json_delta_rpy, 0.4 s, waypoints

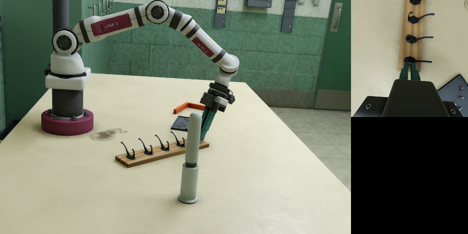R 435 -102 790, -33 -25 -91, -59 80 -1, 6. Camera 238 -1351 1252, 9 95 -31, 99 -7 8

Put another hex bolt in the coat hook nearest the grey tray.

{"arm": {"position": {"x": -1.4, "y": -1.5, "z": -2.0}, "grip": 0.00}}
